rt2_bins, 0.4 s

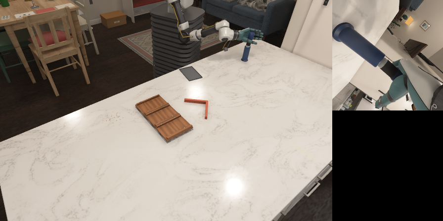R 675 -149 161, 100 -1 -4, 1 100 -9, 96, tips 15 -12 123, 21 105 124, 4 107 125, -12 107 121, -27 101 104. Base. Camera 949 -1664 832, -41 62 -67, 84 54 -1

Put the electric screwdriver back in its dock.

0 82 130 130 128 127 128 0 128 128 128 128 128 128 128 128 128 128 128 128 128 128 128 128 128 128
